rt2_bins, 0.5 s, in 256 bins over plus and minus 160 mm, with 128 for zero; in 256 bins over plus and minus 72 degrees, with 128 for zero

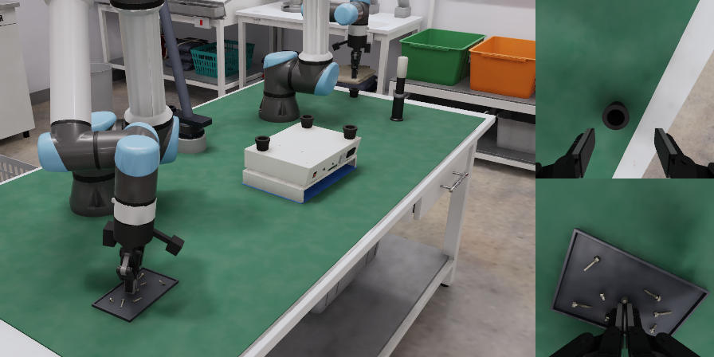R 409 -645 29, -12 -7 -99, 50 -86 0, 2. L 168 803 98, 0 0 -100, -39 92 0, 65. Camera 1165 -1284 704, -51 75 -43, 83 56 1

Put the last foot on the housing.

0 128 128 128 128 128 128 255 134 120 92 128 128 128 61
